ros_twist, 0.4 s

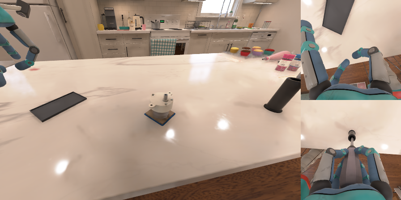R 426 -464 264, 1 2 -100, -57 -82 -2, 25, tips 0 -17 122, 20 0 122, 0 21 122, -18 0 122. L 405 255 169, 0 1 -100, 57 -82 -1, 13, tips 0 13 111, 96 0 109, 0 -14 111, -96 0 109. Base. Head -5 35. Camera 165 -8 248, 82 -7 -57, -8 -100 0

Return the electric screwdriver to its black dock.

right_twist: {linear: {x: 0.006, y: 0.001, z: -0.160}, angular: {x: 0.02, y: -0.02, z: 0.00}}
right_gripper: {position: 0.010}
right_thumb: {thumb_x: 0.000, thumb_y: 0.000, thumb_z: 0.000}
right_index: {index_x: 0.000, index_y: 0.000, index_z: 0.000}
right_middle: {middle_x: 0.000, middle_y: 0.000, middle_z: 0.000}
right_ring: {ring_x: 0.000, ring_y: 0.000, ring_z: 0.000}
left_twist: {linear: {x: 0.000, y: 0.000, z: 0.000}, angular: {x: 0.00, y: 0.00, z: 0.00}}
left_gripper: {position: 0.013}
left_thumb: {thumb_x: 0.000, thumb_y: 0.000, thumb_z: 0.000}
left_index: {index_x: 0.000, index_y: 0.000, index_z: 0.000}
left_middle: {middle_x: 0.000, middle_y: 0.000, middle_z: 0.000}
left_ring: {ring_x: 0.000, ring_y: 0.000, ring_z: 0.000}
cmd_vel: {linear: {x: 0.000, y: 0.000}, angular: {z: 0.000}}
head: {pan: 0.00, tilt: 0.00}
